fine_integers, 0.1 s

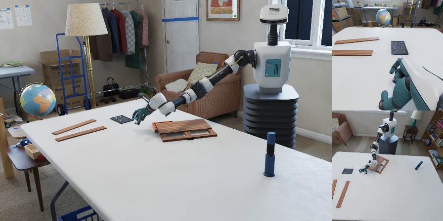R 351 -810 58, 31 -50 -81, -85 -53 1, 31, tips 16 16 107, 16 79 107, 7 44 74, -10 40 66, -21 40 59. Base. Camera 2126 -261 692, -94 -18 -29, -18 98 -4
35058,-80984,5835,23916,-13154,7734,3070,1597,1560,10699,1617,7864,10725,650,4396,7372,-1028,4041,6569,-2114,3953,5893,0,0,0

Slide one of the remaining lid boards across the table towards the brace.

35000,-81059,5761,23927,-13160,7734,3079,1595,1530,10681,1618,7879,10730,651,4398,7382,-1027,4041,6580,-2111,3953,5902,-2915,-3142,270
